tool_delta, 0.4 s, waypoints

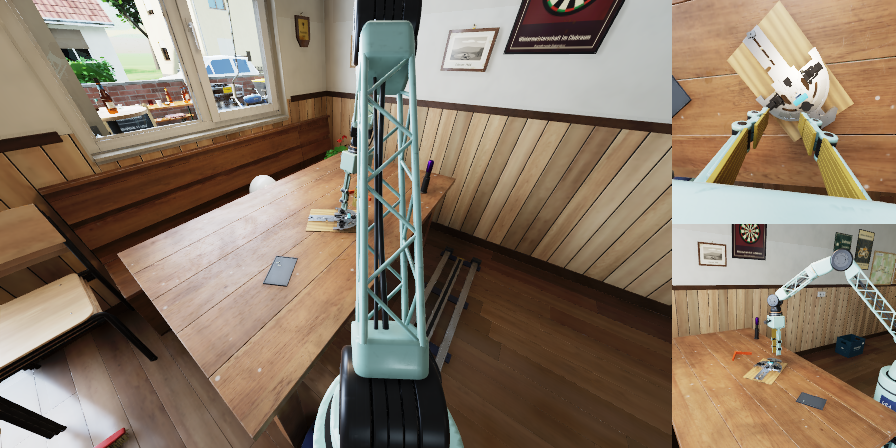R 69 562 920, -11 99 -12, 76 16 63, 60. Base. Head -56 37. Camera 1456, 0 60 80, 100 0 0

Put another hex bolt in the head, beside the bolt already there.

R488503503530514555499 B500500500
